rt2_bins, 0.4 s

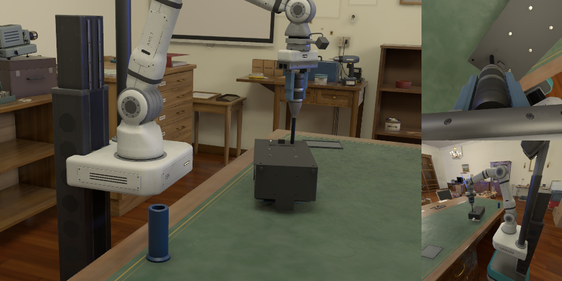R 537 -21 257, 1 0 -100, -54 -84 0, 38. Base. Camera 771 -1409 461, -31 92 -24, 94 33 3

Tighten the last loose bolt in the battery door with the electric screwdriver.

0 118 123 148 128 128 128 191 128 128 128
